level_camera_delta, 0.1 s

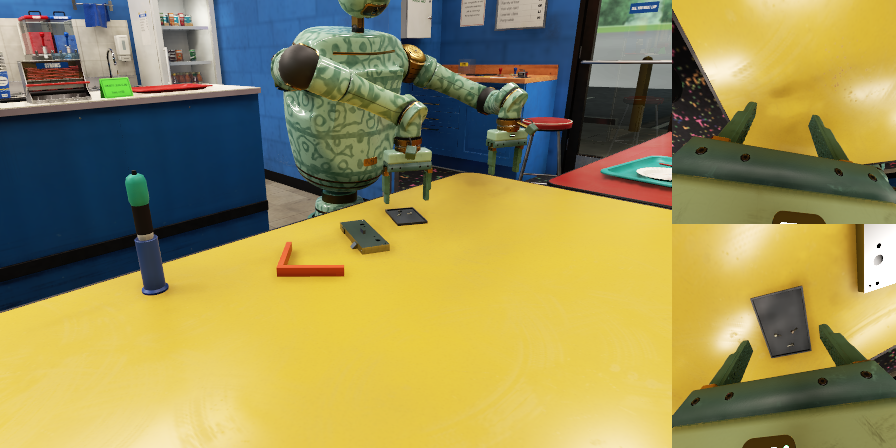R 170 355 1145, 0 100 0, -98 0 -18, 94. L 502 352 1393, 0 100 1, -96 0 -28, 74. Base. Camera 411, -1 35 94, 100 3 0

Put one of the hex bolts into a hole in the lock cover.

R500499500501502500500 L500500500500500500500 B500500500
